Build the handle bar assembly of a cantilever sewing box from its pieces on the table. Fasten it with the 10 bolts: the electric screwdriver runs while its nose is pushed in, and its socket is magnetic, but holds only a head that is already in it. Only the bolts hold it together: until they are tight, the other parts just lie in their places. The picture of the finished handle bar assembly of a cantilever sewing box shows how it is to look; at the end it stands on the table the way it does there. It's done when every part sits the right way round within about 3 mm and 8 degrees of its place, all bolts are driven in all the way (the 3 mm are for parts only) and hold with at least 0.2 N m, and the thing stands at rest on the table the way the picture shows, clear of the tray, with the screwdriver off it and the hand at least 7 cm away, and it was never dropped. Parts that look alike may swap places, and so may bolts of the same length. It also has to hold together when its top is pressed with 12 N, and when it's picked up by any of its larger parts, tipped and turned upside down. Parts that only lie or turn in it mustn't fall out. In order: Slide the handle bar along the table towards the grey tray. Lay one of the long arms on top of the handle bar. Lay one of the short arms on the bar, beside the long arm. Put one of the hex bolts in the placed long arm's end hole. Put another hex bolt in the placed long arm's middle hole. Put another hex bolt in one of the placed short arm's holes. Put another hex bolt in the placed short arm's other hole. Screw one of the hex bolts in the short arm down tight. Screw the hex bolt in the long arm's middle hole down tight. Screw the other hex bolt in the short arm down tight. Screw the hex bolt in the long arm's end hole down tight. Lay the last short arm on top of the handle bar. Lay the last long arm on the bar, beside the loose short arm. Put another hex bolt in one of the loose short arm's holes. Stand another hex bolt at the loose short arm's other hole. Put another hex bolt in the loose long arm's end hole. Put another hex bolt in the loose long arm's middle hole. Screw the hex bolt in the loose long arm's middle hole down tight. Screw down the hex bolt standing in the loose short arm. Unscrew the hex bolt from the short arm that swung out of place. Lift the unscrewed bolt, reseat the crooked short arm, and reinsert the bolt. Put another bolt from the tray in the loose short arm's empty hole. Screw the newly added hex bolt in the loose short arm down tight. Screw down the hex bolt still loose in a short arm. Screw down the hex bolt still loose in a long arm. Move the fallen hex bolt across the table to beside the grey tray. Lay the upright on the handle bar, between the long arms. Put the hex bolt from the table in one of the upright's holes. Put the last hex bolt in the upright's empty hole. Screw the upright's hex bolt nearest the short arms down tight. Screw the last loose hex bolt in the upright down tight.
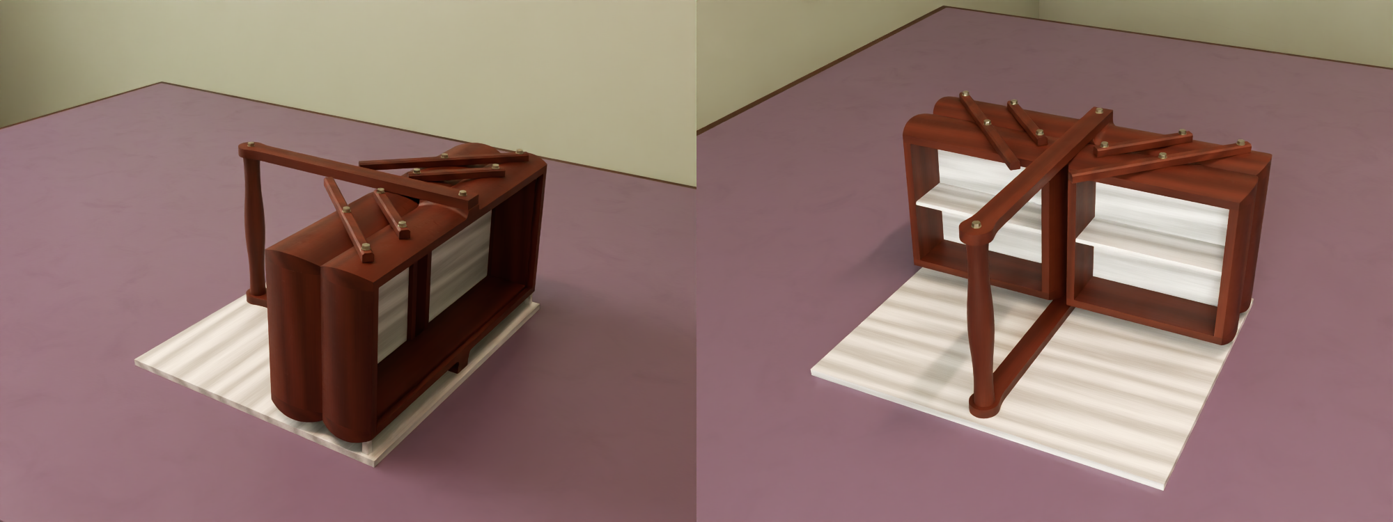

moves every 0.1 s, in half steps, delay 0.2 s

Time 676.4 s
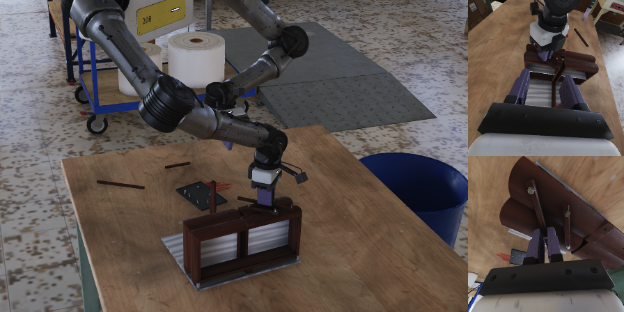C527 R529749666499600495487495401010e470660630 L513723703543538418411499454054e549682797

R500500500500426500500
R500500500500470500500e507490501
hold
hold
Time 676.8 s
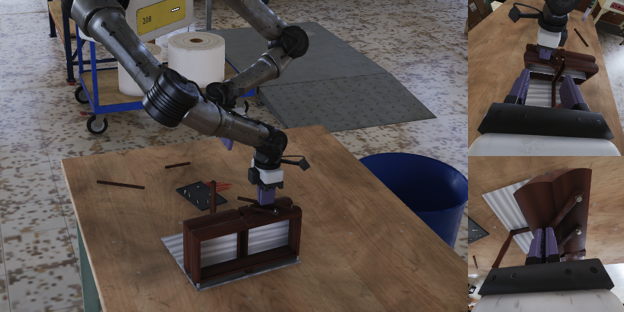C527 R530749665501600496542495409005e472657630 L513723703543538418411499454054e549682797

hold
hold
hold
hold
